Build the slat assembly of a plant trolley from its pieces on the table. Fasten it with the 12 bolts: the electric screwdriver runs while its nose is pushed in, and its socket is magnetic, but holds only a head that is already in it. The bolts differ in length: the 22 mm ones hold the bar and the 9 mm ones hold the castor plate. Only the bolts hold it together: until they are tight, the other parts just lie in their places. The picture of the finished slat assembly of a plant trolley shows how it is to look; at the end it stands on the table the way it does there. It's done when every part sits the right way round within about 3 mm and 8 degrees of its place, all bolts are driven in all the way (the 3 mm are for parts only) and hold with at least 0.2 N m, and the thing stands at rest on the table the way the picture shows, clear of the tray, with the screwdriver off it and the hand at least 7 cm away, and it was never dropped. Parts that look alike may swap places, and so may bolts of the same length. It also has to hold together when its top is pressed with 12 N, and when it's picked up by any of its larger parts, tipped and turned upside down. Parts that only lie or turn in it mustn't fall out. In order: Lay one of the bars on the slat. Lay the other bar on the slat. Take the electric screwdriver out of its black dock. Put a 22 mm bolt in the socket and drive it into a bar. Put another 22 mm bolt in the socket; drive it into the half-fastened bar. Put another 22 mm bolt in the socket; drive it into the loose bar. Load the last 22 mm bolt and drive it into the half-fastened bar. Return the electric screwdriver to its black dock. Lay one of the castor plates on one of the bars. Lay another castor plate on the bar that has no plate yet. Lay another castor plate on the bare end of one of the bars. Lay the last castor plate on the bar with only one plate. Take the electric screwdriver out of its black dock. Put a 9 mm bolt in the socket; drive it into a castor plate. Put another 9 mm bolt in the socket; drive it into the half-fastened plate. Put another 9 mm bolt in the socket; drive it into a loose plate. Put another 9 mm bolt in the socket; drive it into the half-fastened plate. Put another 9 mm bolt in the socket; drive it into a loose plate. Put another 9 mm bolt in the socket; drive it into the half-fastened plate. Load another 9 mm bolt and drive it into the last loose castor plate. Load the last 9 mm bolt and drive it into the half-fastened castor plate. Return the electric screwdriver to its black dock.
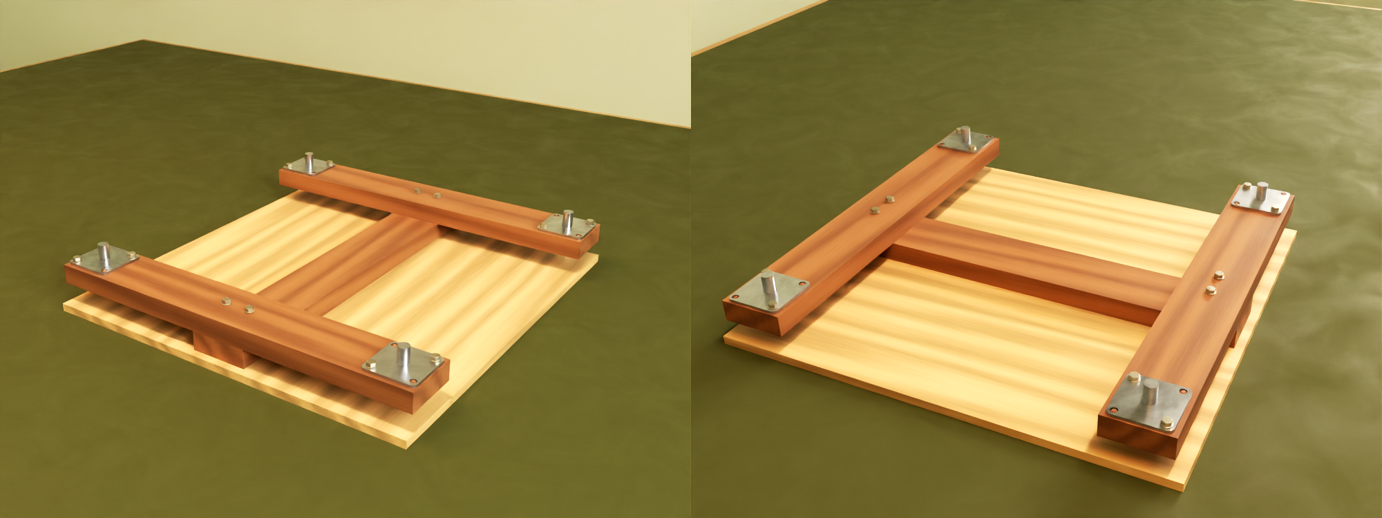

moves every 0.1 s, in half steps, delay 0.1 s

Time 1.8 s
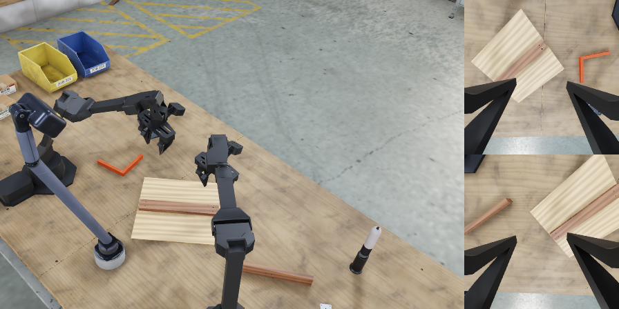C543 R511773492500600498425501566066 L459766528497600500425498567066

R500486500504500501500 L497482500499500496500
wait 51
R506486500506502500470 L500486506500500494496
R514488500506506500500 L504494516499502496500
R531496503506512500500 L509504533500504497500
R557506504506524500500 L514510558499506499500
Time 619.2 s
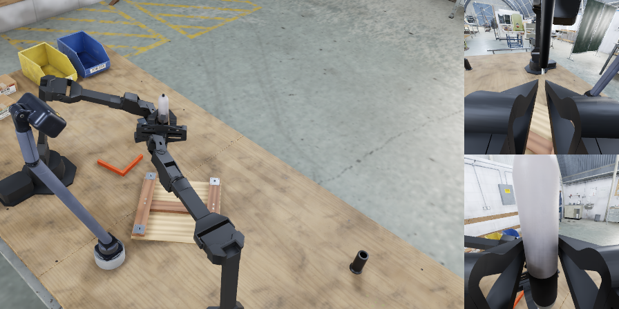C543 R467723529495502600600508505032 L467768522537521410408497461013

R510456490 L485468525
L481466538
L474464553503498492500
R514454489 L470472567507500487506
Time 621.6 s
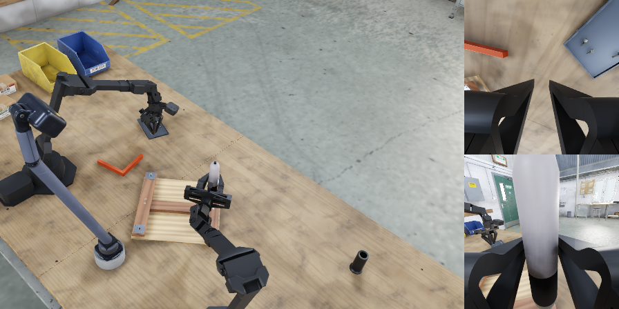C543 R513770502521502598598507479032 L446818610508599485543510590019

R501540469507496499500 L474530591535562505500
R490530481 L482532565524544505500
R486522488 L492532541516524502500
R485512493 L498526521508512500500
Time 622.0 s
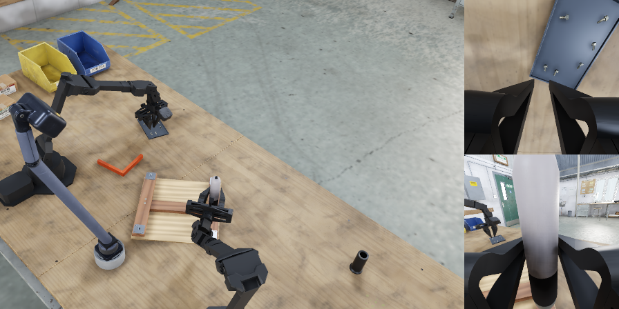C543 R513779498520502598598507480032 L443824621502600498568499574019

R487506496 L500520511
R490498498 L498510507503502500500
L500502506
R496488501
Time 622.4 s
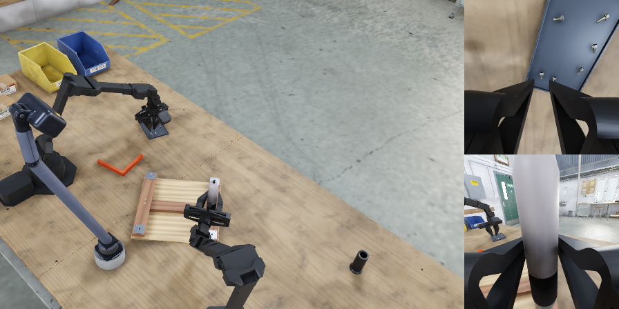C543 R512782497520502598598507480032 L442828622502600500569499572019

hold
R496484501
hold
hold
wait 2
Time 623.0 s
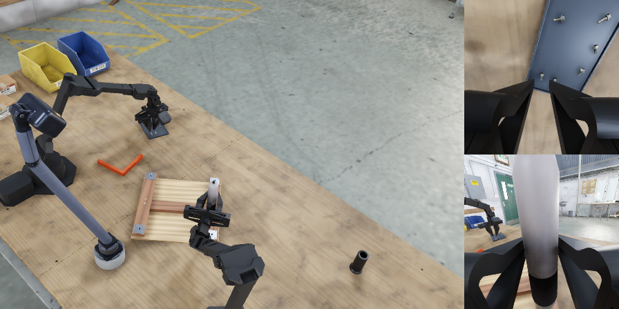C543 R512782497519502598598507481032 L442828622501600500569499572019

hold
hold
hold
hold
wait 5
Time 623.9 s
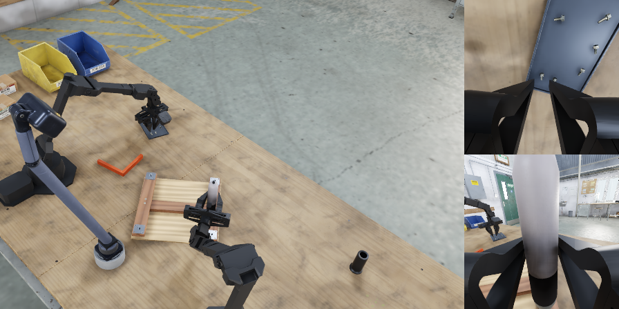C543 R512782497519502598598507481032 L442828622501600500569499572019

hold
hold
hold
hold
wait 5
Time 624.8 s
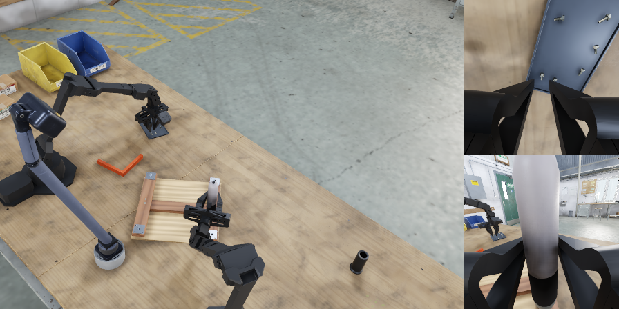C543 R512782497519502598598507481032 L442828622501600500569499572019

hold
hold
hold
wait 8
L503490503503500497490
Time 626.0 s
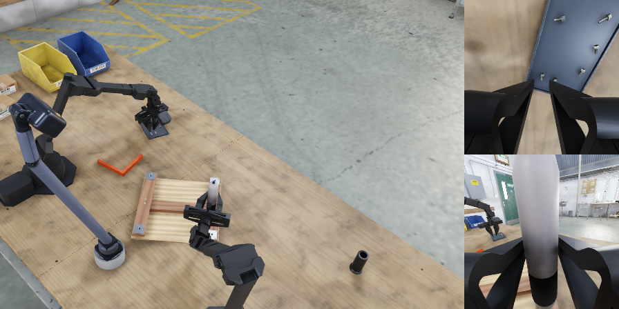C543 R512782497519502598598507481032 L442828622501600500569500572019

L506492500
L509494497501498499500
L510500496
L511506495500498497500
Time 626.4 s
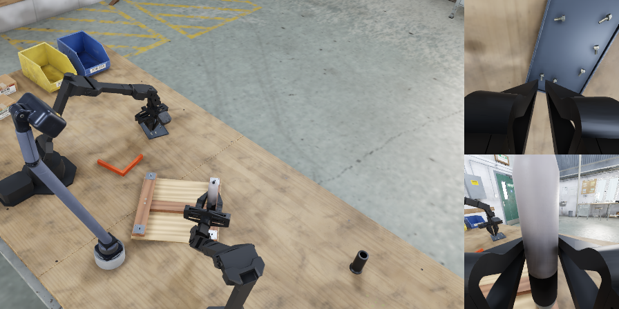C543 R512782497519502598598507481032 L442829622501600500569500573009

L511512495501498496500
L510516496
L504518496
L504516496
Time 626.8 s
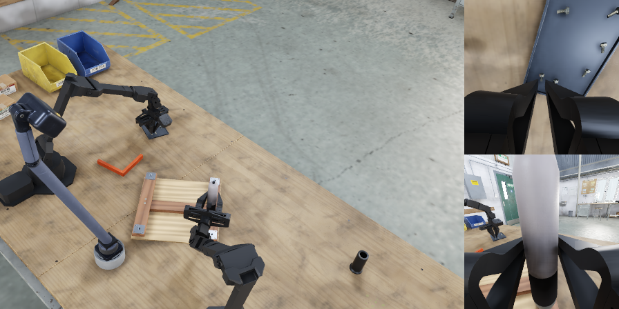C543 R512782497519502598598507481032 L443832622502600500568499573009

L504510496
L506506497500500500491
L506502497
hold
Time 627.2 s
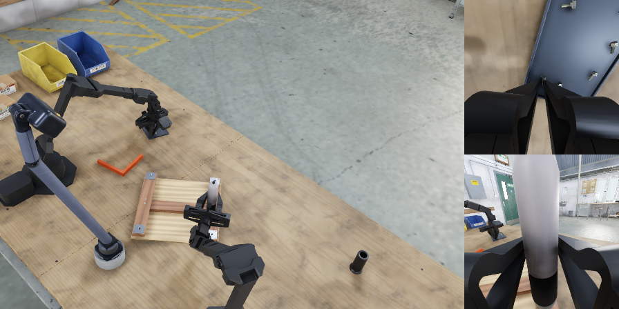C543 R512782497519502598598507481032 L443834621501600499568499574002

R496482501 L506502497
R494484500
R494486500
R494490500
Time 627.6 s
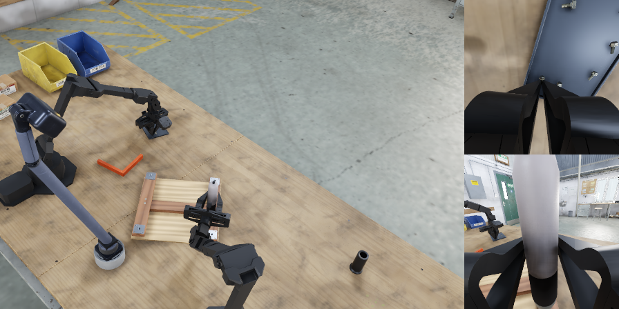C543 R512782497519501598598507480032 L443834621501600499568499574002

R493492498
R494492497
hold
R494488500
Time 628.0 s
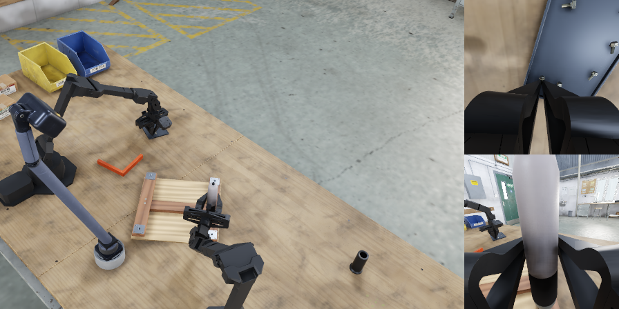C543 R512784497520502598598507480032 L443834621501600499568499574002

hold
hold
hold
hold
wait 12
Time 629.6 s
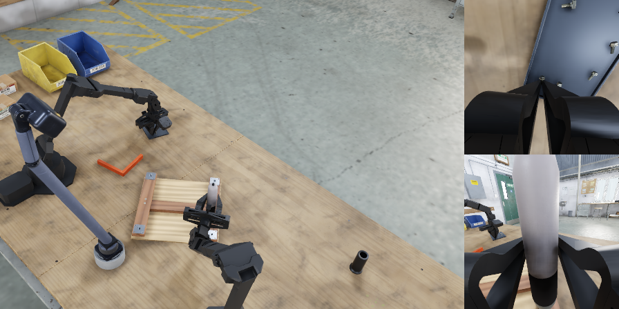C543 R512784497520502598598507480032 L443834621501600499568499574002

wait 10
R493484501
hold
R492486500
R493486498
R493488498
R493490498
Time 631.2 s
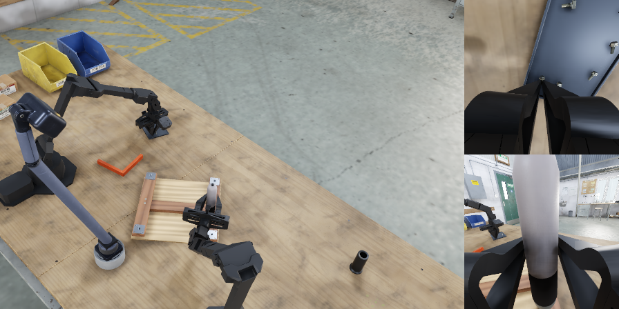C543 R511784497519501598598506481032 L443834621501600499568499574002

hold
R494490500
R496490501
R496492501
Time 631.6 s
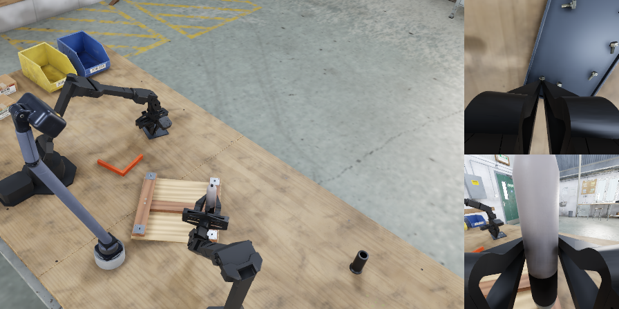C543 R511785496519501598598507481032 L443834621501600499568499574002

R494494500
R494496500
hold
R494498500
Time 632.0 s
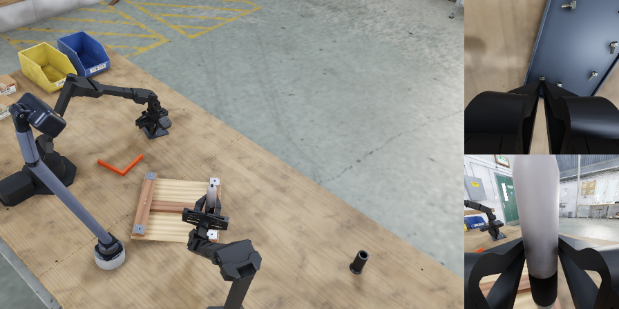C543 R511785497520500598598507480032 L443834621501600499568499574002

hold
hold
hold
hold
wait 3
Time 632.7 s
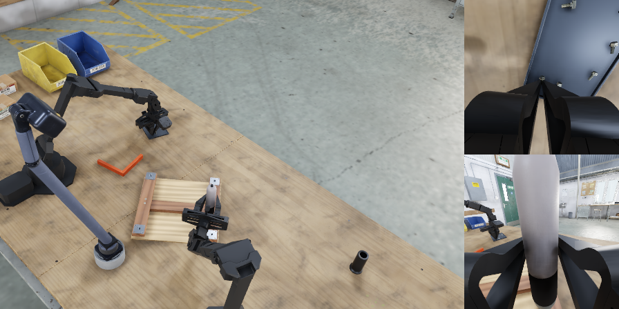C543 R511785497520499598598507480032 L443834621501600499568499574002

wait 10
R497490500504500501500
R499478499507500502500
R500476497
R501474496508500503500
R504476493
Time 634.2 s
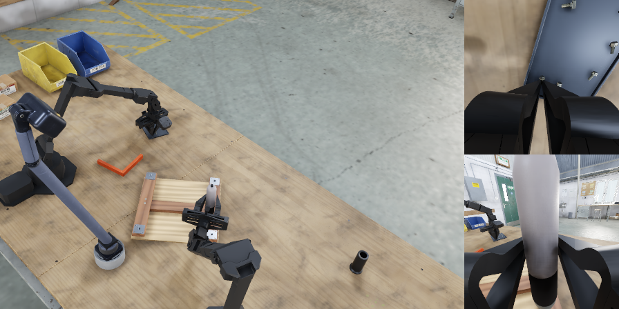C543 R511785496520499598598507480032 L443834621501600499568499574002

R509476495
R508478500507502502500
R505480509
R501480510
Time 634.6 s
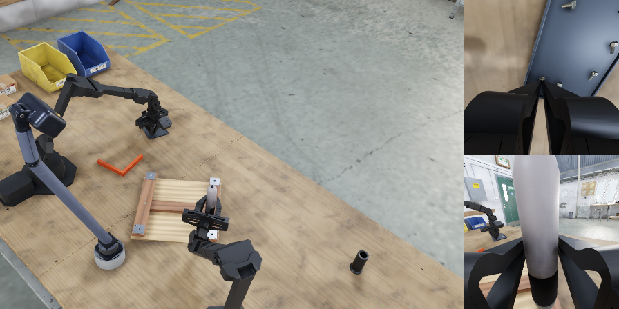C543 R511785496520499598598507481032 L443834621501600500568499574002

R500480511506500500500
R497480511
R494478508
R491480508
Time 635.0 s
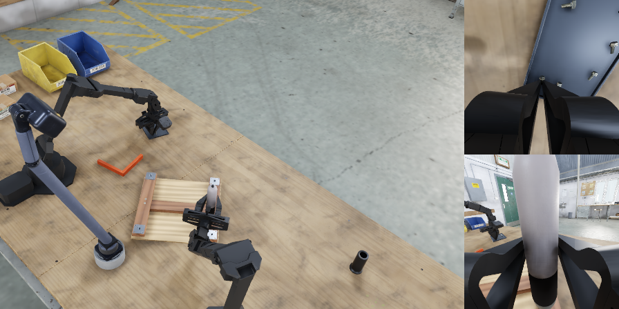C543 R512785496520499598598507480032 L443834621501600500568499574002

R490480507
R490480501
R493478496
R493478493
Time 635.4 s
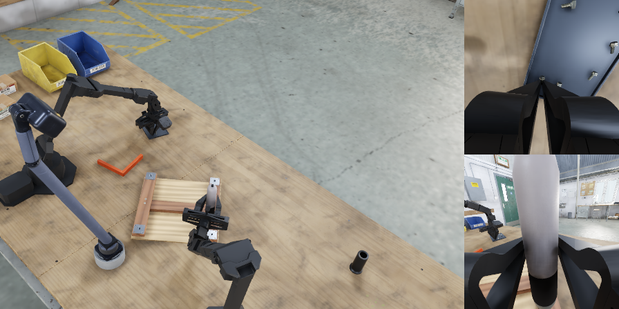C543 R511785497520499598598507480032 L443834621501600500568499574002

R495478491
R499478493
R504478496507500502500
R506482500
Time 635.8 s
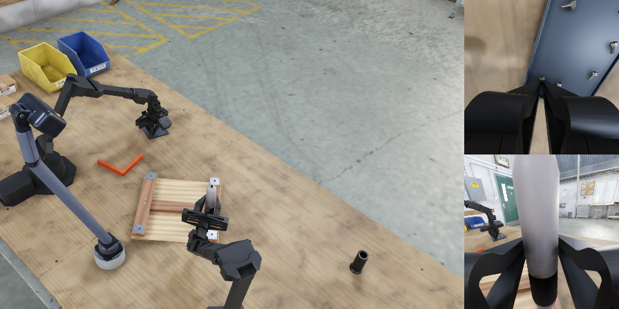C543 R511785496520500598598507480032 L443834621501600500568499574002

R504486504506500500500
R503486506
R501484507507500502500
R500482508
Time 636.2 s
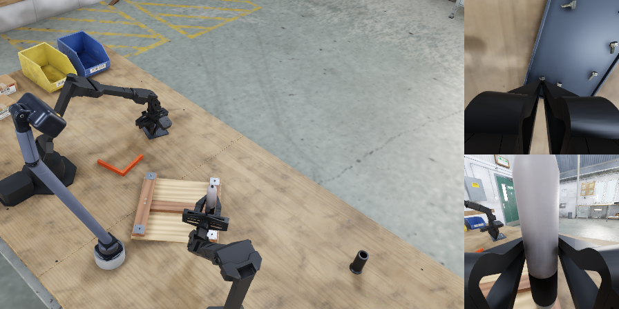C543 R511785496520500598598507480032 L443834621501600500568499574002

R500478508
R501478507
R501480507
R500482506507502502500
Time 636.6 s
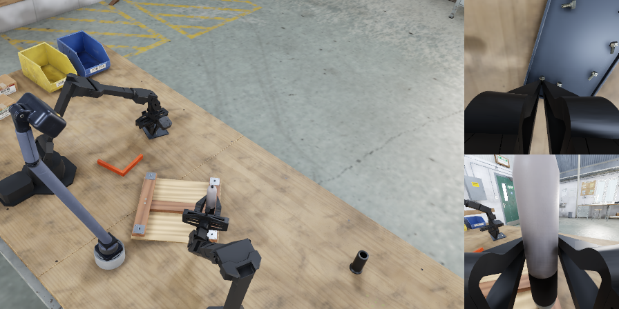C543 R511786496520500598598507480032 L443834621501600500568499574002

hold
R501478504
hold
hold
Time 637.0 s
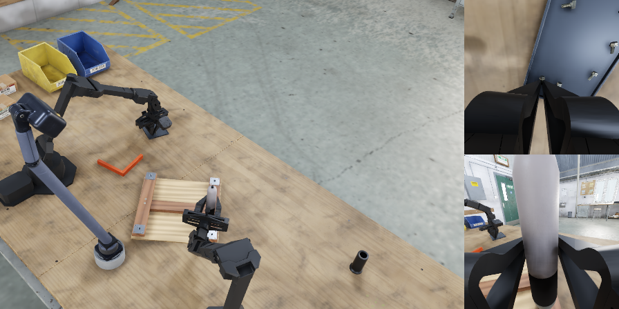C543 R511786496520500598598507480032 L443834621501600500568499574002

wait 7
L507496499
R497472506 L510480504503498494500
R494472506 L514460509504498493500
R494482506506500500500 L514444512506498492500
R493492504503500500500 L518426510
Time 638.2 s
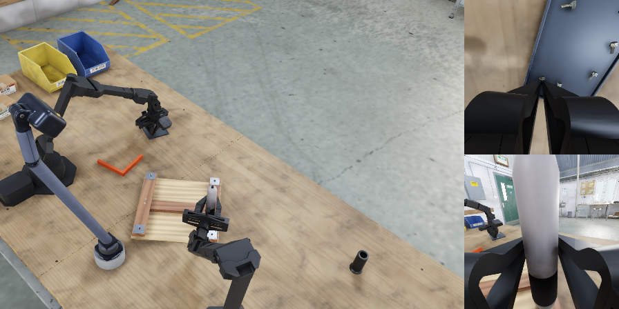C543 R511786496521500598598507480032 L443834621501600499568499574002

R494502503500498500500 L530408502
R494508500499498499500 L544402488506496492500
R496512499497498500500 L563416467504492493500
R496512499497498500500 L583434445503490494500
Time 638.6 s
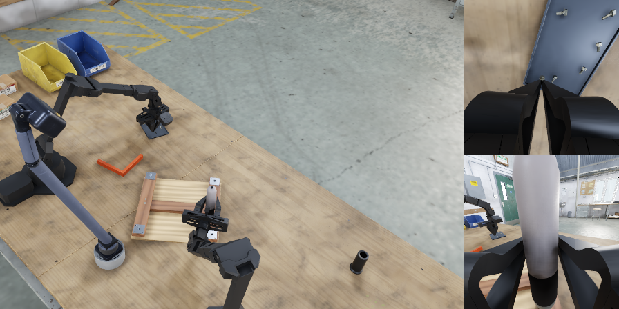C543 R511787496520500598598506480032 L445827621501600499566500575002

R499512499 L602448424503488494500
L611462407500486494500
L611470393500484494500
L607470383500484494500
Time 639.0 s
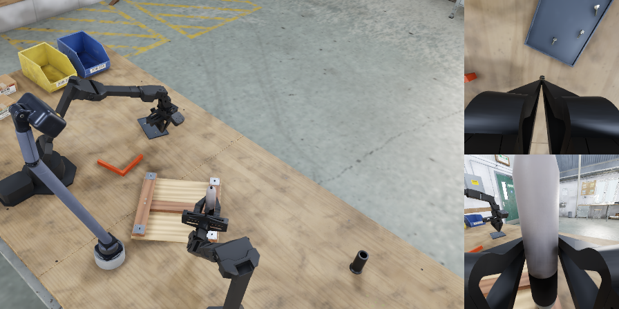C543 R511787496520500598598505480032 L459821609502600499559500581002

L601470377500484494500
R501512499 L596468375499484496500
L590468374499484496500
L582466371499482496500
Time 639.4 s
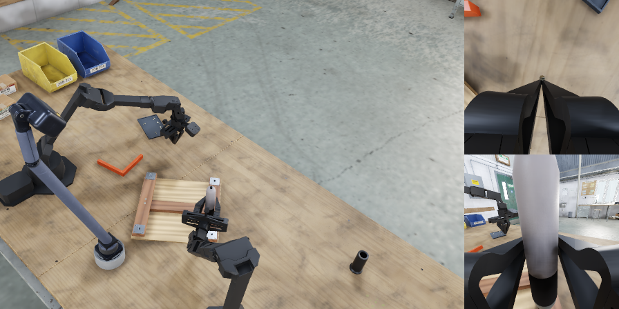C543 R511787496520500598598505480032 L472820592502600499551500586002

L570466368500482494500
L561464364500484494500
L551466360500484494500
R503510500 L545470357499484496500
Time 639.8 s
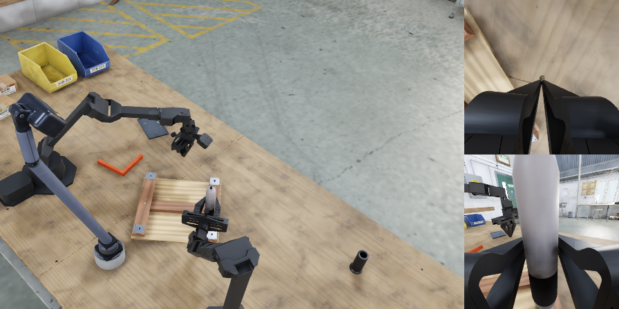C543 R511787496519500598598505481032 L482818571501600498541501591002

L540472351499484496500
L534472348499484496500
R504510499 L524470346499484496500
L514472350499484496500
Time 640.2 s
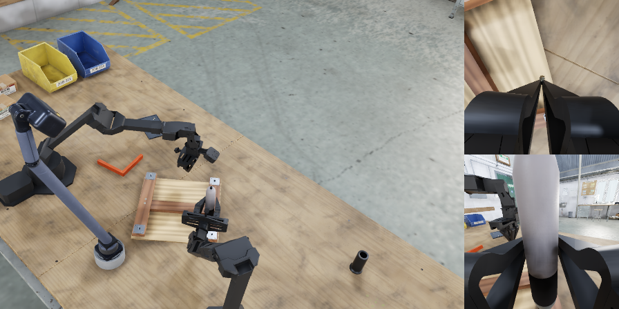C543 R511788496519500598598505481032 L488816549501600498531502595002

L505482361497486494500
R501510499 L499498378497488494500
L498516405499490496500
L498530432
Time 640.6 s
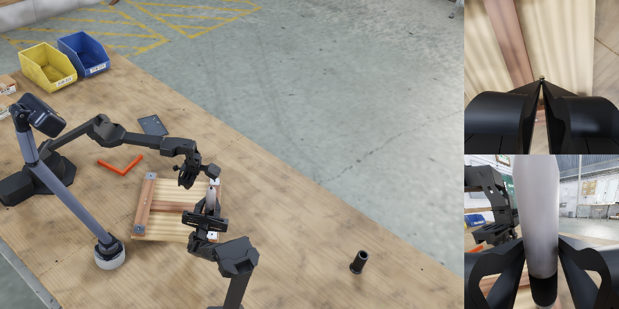C543 R511788496519500598598506481032 L488817526500600498523502597002

R501510499 L499542462500496497500
L500546483
L503540494
R500510500 L503530497
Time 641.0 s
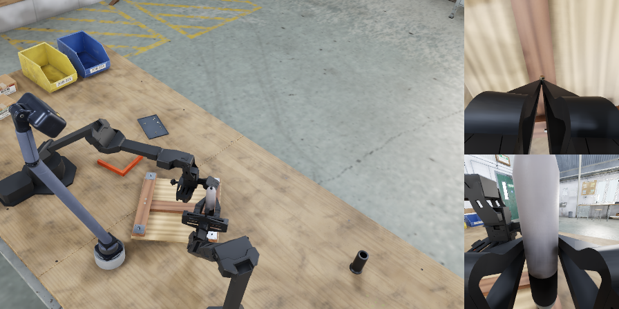C543 R511788496519500598598506481032 L488824518501600498520502598002

L500520497499498499500
L499512499500498500500
R501510499 L497508497
L497508497501500501500
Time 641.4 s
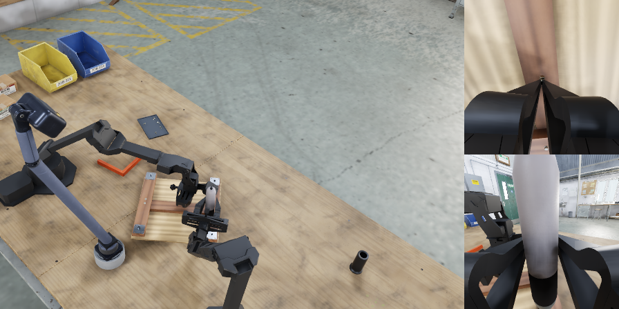C543 R511788496519501598598506481032 L488830518500600498519502598002

hold
L496510499500500503500
R501510499
hold
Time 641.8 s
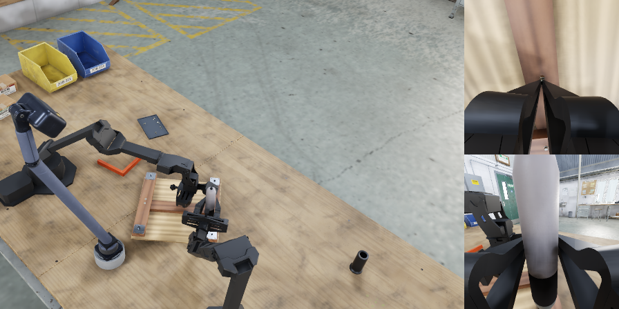C543 R511788496520501598598506481032 L488830518500600498519502598002

hold
hold
hold
hold
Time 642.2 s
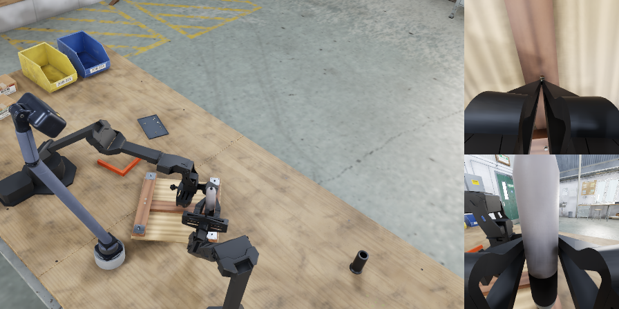C543 R511788496519500598598506481032 L488830518500600498519502598002

hold
hold
hold
R499512499
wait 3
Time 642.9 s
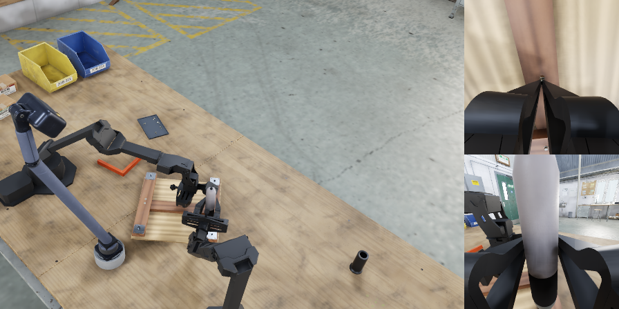C543 R511788496520500598598506480032 L488830518500600498519502598002

hold
R500512500
R500508500
R499496501500500503500
R500486503503500503500
R497478506504500504500
R497478508
R497488508503500503500
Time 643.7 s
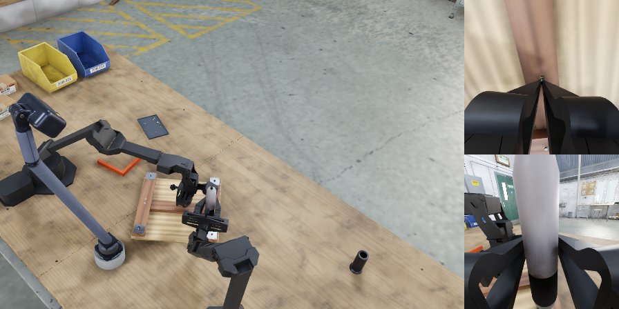C543 R511787496520500598598506480032 L488830518500600498519502598002

R497496506501500501500
R499506501500500500500
R499514499499500501500
R499516499497500500500
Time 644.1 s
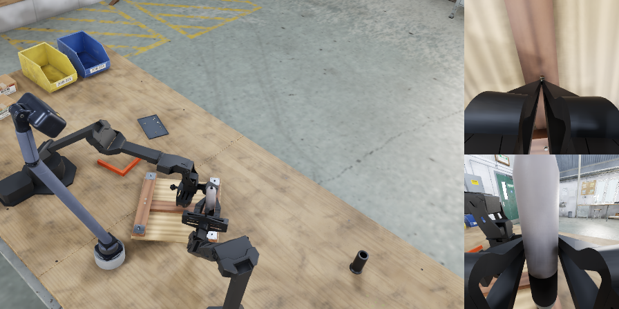C543 R511788497520500598598505480032 L488830518500600498519502598002

R500518497496500501500
hold
hold
hold
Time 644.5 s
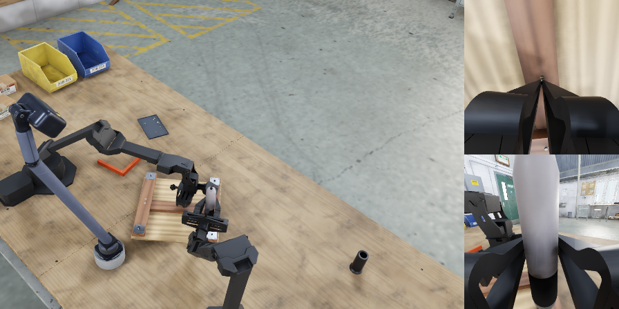C543 R511788496520500598598506480032 L488830518500600498519502598002

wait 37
R499512499497500500500
R497504500500500500500 L497510497
R497490500503500500500
R497478500506500503500
R497466500510500504500
